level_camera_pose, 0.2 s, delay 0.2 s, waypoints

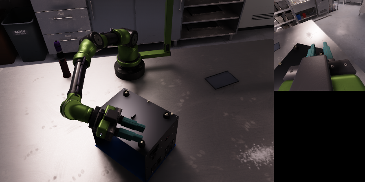R -16 585 429, 93 30 -21, -22 0 -97, 28. Camera 1587, -3 69 72, 100 4 0
R496646357593530479478500403028

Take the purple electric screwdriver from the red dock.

R495646358593530479478500402068
